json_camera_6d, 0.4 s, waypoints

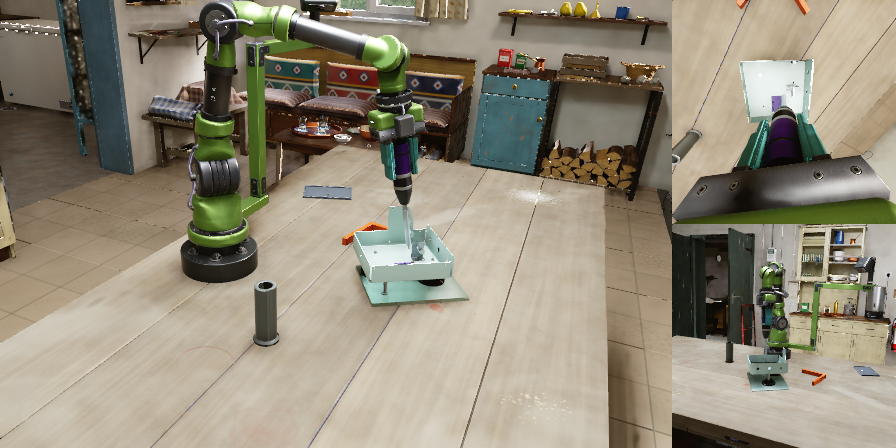R 128 -107 1067, 15 89 42, 93 -27 25, 37. Camera 1361, 4 -91 -41
{"arm": {"position": [0.128, -0.107, 1.067], "rotation": [-0.337, -0.357, 0.871, 0.930, -0.269, 0.249], "gripper": 0.037}}

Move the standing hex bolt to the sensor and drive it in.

{"arm": {"position": [0.133, -0.103, 1.077], "rotation": [0.102, -0.441, 0.892, 0.980, -0.110, -0.166], "gripper": 0.027}}
